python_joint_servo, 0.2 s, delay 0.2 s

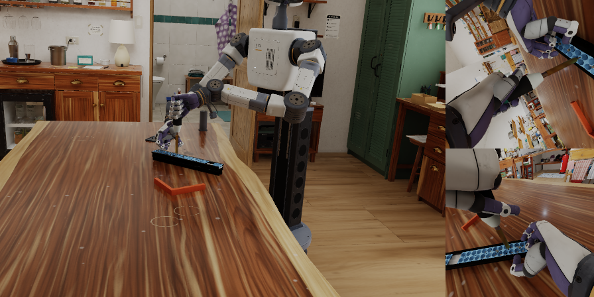R joints 40 11 -48 68 39 -36 54, 672 47 55, 4 71 -71, 100 -6 -1, 21, tips 16 21 107, 17 72 108, 6 43 74, -10 40 66, -21 39 60. L joints 51 26 -60 92 3 -51 -23, 719 104 194, 81 43 -39, -43 90 9, 0, tips 66 -96 78, 21 -31 80, 6 -26 65, -12 -25 57, -27 -27 51. Torso joints 702. Base. Camera 1687 1488 574, -64 -72 -28, -76 65 5
right.servo_j([0.697, 0.199, -0.835, 1.192, 0.686, -0.622, 0.943])
right.gripper.move(0.021)
right.move_thumb(0.016, 0.021, 0.107)
right.move_index(0.017, 0.072, 0.108)
right.move_middle(0.006, 0.043, 0.074)
right.move_ring(-0.010, 0.040, 0.066)
right.move_little(-0.021, 0.039, 0.060)
left.servo_j([0.885, 0.456, -1.046, 1.604, 0.051, -0.891, -0.406])
left.gripper.move(0.000)
left.move_thumb(0.066, -0.096, 0.078)
left.move_index(0.021, -0.031, 0.080)
left.move_middle(0.006, -0.026, 0.065)
left.move_ring(-0.012, -0.025, 0.057)
left.move_little(-0.027, -0.027, 0.051)
torso.move(0.702)
base.move(0.000, 0.000, 0.000)

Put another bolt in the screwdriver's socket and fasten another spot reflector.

right.servo_j([0.696, 0.200, -0.835, 1.193, 0.685, -0.621, 0.943])
right.gripper.move(0.022)
right.move_thumb(0.016, 0.022, 0.106)
right.move_middle(0.006, 0.043, 0.073)
right.move_ring(-0.010, 0.041, 0.065)
left.servo_j([0.828, 0.427, -0.971, 1.604, 0.041, -0.893, -0.473])
left.move_thumb(0.065, -0.095, 0.080)
left.move_index(0.022, -0.031, 0.076)
left.move_middle(0.005, -0.030, 0.061)
left.move_ring(-0.012, -0.028, 0.053)
left.move_little(-0.026, -0.027, 0.051)
